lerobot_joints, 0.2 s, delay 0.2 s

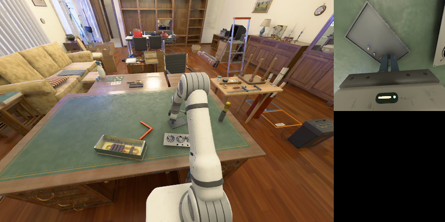R joints 0 43 97 6 38 -75, 633 12 20, 3 7 -100, -93 35 0, 7. Torso joints 430. Base. Camera 7 140 709, 74 -9 -66, -12 -99 0
{"j1.pos": 0.3, "j2.pos": 43.4, "j3.pos": 97.1, "j4.pos": 6.5, "j5.pos": 38.3, "j6.pos": -75.0, "grip.pos": 6, "t1.pos": 430.0, "forward.pos": 0.0, "left.pos": 0.0, "turn_left.pos": 0.0}

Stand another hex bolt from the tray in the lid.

{"j1.pos": 1.1, "j2.pos": 43.0, "j3.pos": 98.7, "j4.pos": 6.7, "j5.pos": 37.1, "j6.pos": -76.0, "grip.pos": 6, "t1.pos": 430.0, "forward.pos": -0.1, "left.pos": 0.0, "turn_left.pos": 0.0}
